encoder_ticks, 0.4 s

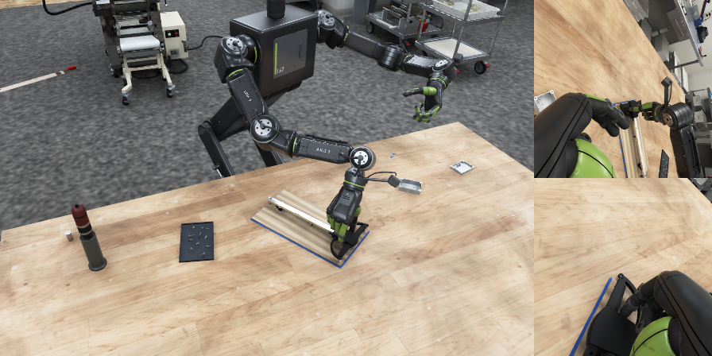R joints 62 18 -52 52 16 -96 101, 647 -292 37, 9 3 -100, 19 -98 -2, 28, tips 15 17 124, 15 77 125, 7 44 71, -10 41 63, -21 40 58. L joints 56 45 -44 81 123 -62 53, 540 119 260, -34 -94 0, -81 29 50, 65, tips 16 -7 125, 24 -87 126, 6 -86 125, -10 -40 66, -21 -39 59. Torso joints 362. Base. Camera 1116 -1031 907, -58 53 -62, 67 74 1
2756,2253,1454,2636,2225,958,3200,28,15,17,124,15,77,125,7,44,71,-10,41,63,-21,40,58,2681,2557,1544,2973,3448,1345,2645,65,16,-7,125,24,-87,126,6,-86,125,-10,-40,66,-21,-39,59,362,0,0,2048

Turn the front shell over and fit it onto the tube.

2756,2255,1455,2636,2225,959,3198,32,15,13,124,15,81,125,7,44,71,-10,41,64,-21,40,57,2681,2557,1544,2973,3448,1345,2645,65,16,-7,125,24,-87,126,6,-86,125,-10,-40,66,-21,-39,59,362,0,0,2048
